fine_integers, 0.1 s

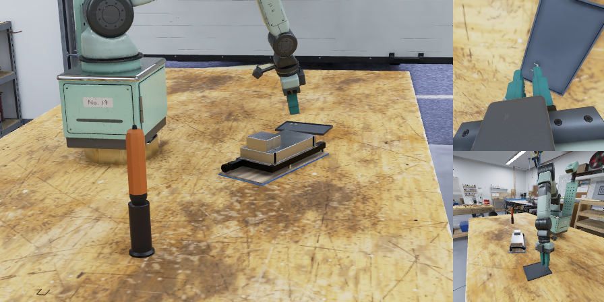R 429 326 57, 12 30 -95, 24 -93 -27, 16. Camera 637 -1728 570, -19 94 -30, 98 19 -2
42864,32564,5689,-28226,-3139,-2165,1640

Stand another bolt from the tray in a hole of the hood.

42949,32633,5320,-29160,-1016,-1426,1639
